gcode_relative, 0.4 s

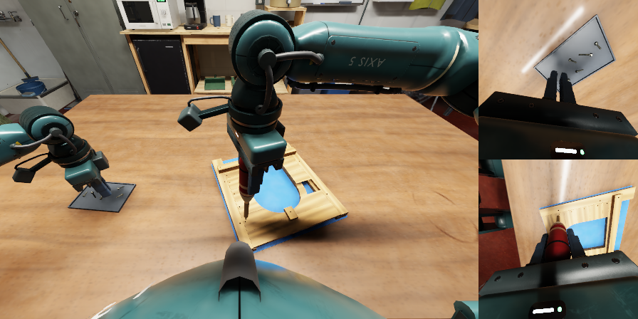R 323 -18 189, -1 1 -100, 94 34 -1, 34. L 401 366 47, 0 0 -100, 84 55 0, 7. Base. Head 0 44. Camera 112 0 443, 72 0 -69, 0 -100 0

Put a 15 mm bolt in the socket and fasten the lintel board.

T1 G91 G1 X2.8 Y1.1 Z-12.8 A0.0 B0.0 C0.0 S0.3
T2 G91 G1 X0.0 Y0.0 Z0.0 A0.0 B0.0 C0.0 S8.6
